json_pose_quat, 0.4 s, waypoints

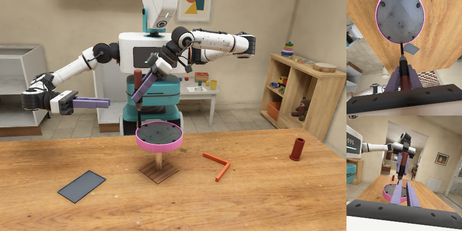R 442 -208 308, 17 99 -1, 98 -17 10, 15. L 440 -103 332, 0 -62 -79, 100 -1 0, 28. Base. Camera 1258 -123 655, -88 17 -44, 17 98 4
{"right": {"position": [0.442, -0.208, 0.308], "rotation": [0.428, -0.519, -0.483, -0.560], "gripper": 0.015}, "left": {"position": [0.440, -0.103, 0.332], "rotation": [0.230, 0.671, 0.666, -0.231], "gripper": 0.028}, "base": [0.000, 0.000, 0.000]}

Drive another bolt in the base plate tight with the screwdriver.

{"right": {"rotation": [0.428, -0.518, -0.483, -0.561]}, "left": {"position": [0.439, -0.104, 0.330], "rotation": [0.230, 0.671, 0.666, -0.232], "gripper": 0.019}}
